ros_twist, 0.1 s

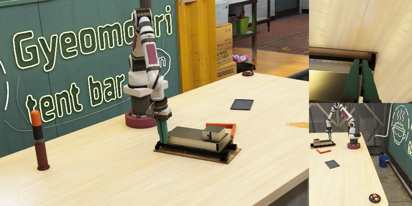R 322 -171 55, -3 12 -99, -96 -29 -1, 6. Camera 1545 -1274 748, -72 63 -31, 67 74 -7

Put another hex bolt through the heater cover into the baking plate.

twist: {linear: {x: -0.001, y: 0.007, z: 0.005}, angular: {x: 0.00, y: 0.00, z: 0.00}}
gripper: {position: 0.006}
